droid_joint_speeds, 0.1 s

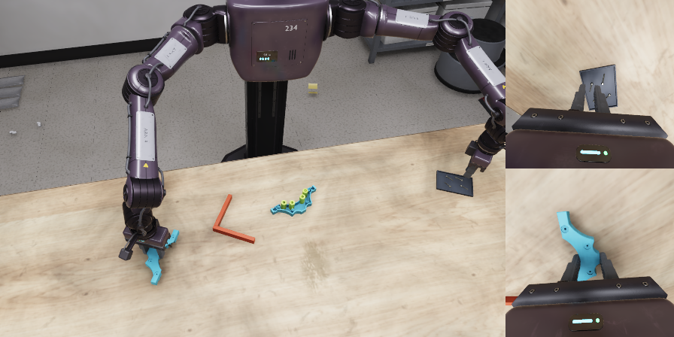R joints 92 35 -121 43 -70 22 123, 611 -408 36, 0 0 -100, -36 -93 0, 37. L joints 94 73 -110 62 -77 10 -49, 437 592 51, -2 -3 -100, 79 -61 0, 16. Torso joints 659. Base. Camera 1183 -183 1108, -62 6 -79, 10 99 0

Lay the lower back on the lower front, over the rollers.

[0.32, 0.07, -0.31, 0.35, 0.05, 0.15, 0.15, 0.75, 0.00, 0.01, 0.00, 0.01, 0.00, 0.00, 0.00, 0.85, 0.000, 0.000, 0.000, 0.00]
